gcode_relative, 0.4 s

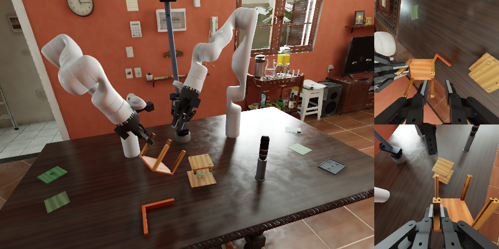R 484 -239 308, -29 44 -85, 91 40 -11, 10. L 415 -106 319, 28 -50 -82, -41 71 -57, 32. Camera 1140 -254 665, -87 22 -43, 27 96 -5

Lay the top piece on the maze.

T1 G91 G1 X-6.3 Y19.3 Z10.6 A4.4 B-3.3 C5.2 S0.0
T2 G91 G1 X0.0 Y0.1 Z0.0
